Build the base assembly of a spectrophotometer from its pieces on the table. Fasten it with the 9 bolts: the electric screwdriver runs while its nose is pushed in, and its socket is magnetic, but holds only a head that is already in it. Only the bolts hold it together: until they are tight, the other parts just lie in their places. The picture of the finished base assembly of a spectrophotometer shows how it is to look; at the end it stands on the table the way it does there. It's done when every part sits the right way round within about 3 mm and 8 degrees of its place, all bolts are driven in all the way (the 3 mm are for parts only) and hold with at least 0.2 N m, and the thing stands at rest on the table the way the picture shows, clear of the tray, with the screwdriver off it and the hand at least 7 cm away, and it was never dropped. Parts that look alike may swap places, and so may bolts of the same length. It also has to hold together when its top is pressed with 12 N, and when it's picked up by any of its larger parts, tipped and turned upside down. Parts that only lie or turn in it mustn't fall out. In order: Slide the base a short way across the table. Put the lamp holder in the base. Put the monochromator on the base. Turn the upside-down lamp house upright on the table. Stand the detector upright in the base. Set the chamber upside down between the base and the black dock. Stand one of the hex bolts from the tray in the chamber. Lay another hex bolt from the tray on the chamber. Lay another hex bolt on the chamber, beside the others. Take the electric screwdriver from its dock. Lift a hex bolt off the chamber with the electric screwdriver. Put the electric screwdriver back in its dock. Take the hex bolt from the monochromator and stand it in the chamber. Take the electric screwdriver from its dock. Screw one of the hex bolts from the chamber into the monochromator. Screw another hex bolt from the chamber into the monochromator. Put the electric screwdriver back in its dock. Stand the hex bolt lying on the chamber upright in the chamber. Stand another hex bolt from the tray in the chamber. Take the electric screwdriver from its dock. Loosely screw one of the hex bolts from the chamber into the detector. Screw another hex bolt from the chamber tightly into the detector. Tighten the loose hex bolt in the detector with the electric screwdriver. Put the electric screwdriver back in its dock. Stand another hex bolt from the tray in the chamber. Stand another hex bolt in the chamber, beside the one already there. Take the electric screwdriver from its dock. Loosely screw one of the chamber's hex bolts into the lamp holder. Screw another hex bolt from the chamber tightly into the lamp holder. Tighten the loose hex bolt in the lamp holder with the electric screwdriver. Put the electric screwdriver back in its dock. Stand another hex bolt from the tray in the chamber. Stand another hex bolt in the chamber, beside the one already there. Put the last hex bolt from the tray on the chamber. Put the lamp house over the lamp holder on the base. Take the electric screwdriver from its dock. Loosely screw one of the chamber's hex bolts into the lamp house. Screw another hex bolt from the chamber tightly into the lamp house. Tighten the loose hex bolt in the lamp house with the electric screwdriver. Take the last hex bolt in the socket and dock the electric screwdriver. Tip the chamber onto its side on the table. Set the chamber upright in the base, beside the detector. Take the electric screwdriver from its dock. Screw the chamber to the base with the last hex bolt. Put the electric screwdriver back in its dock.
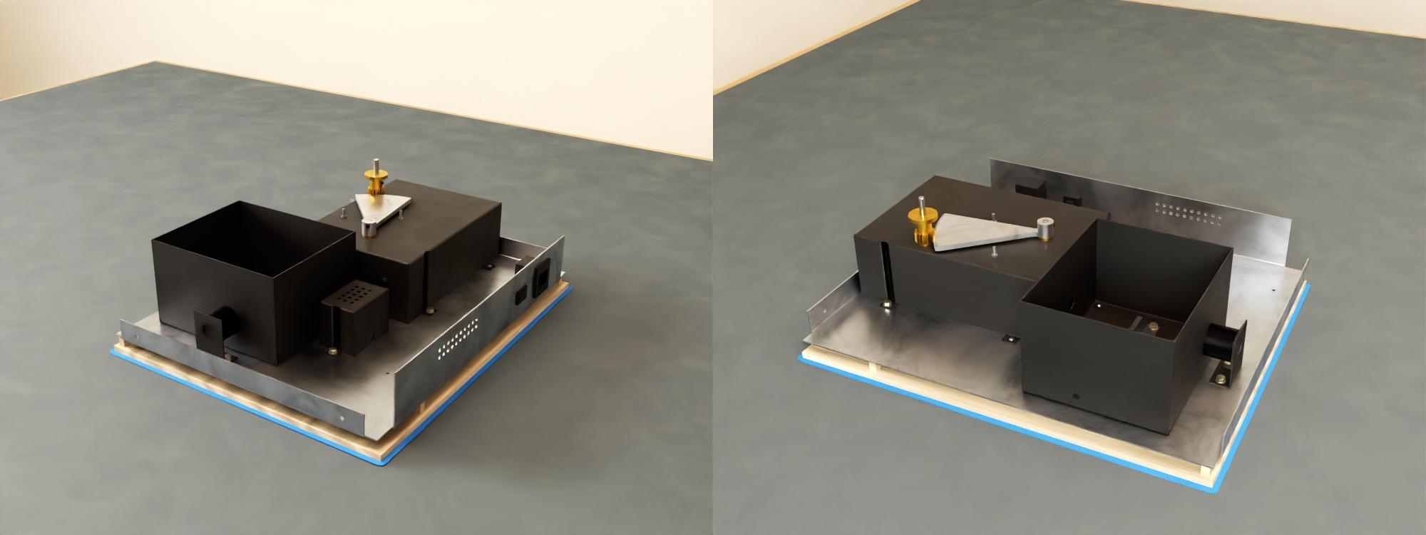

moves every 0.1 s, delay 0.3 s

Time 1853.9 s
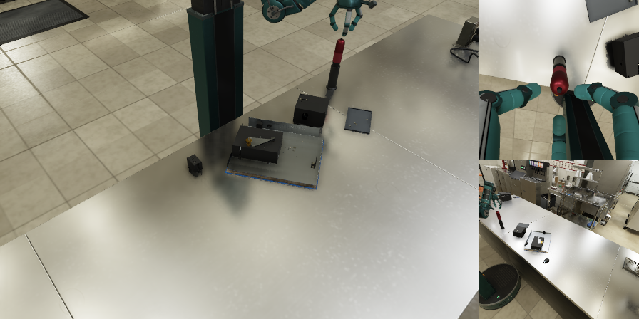C544 R604666607500600500408500462056t500462652i531518652m469518652e535646612

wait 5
R500507500
R500516500
R499527501
R498536501501500500500
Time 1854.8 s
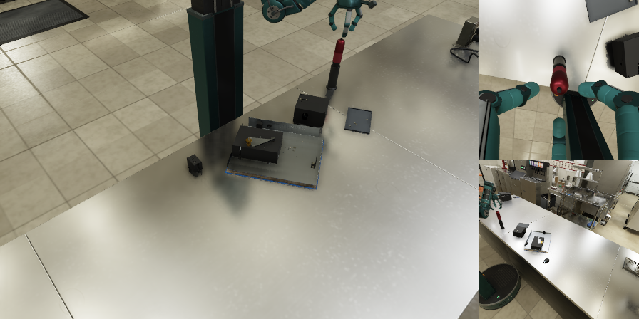C544 R604666607500600500408500462059t500462652i533519652m467519652e534646612

R498543501
R499545500500500500500
R500539500
R500530500
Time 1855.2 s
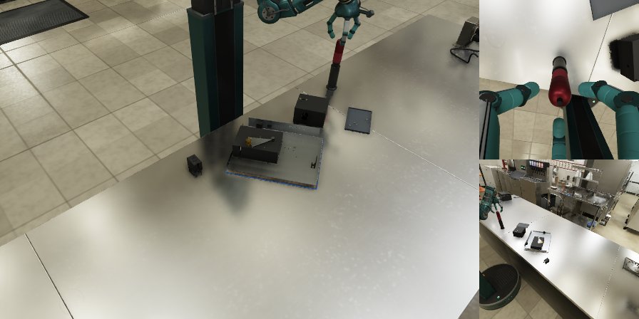C544 R603679608499600501408499462059t500462652i533519652m467519652e528648614

R500521500
R499514500
R499507500
hold
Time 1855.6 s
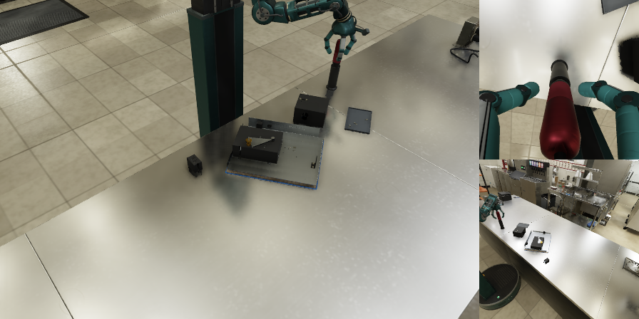C544 R603695608499600500408499462059t500462652i533519652m467519652e524649614

hold
hold
hold
hold
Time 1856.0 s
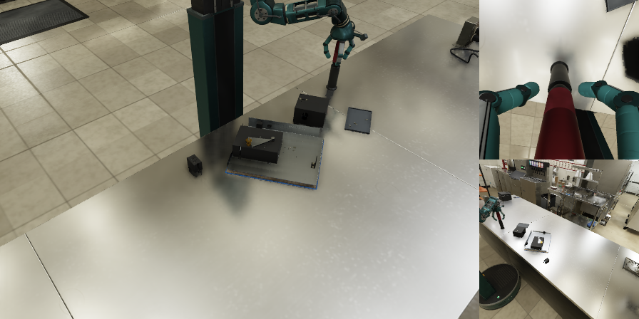C544 R603698608499600500408499462059t500462652i533519652m467519652e523649615

R500500500
R500501500
R500502500
R500502500
R500502500
hold
R500502500
hold
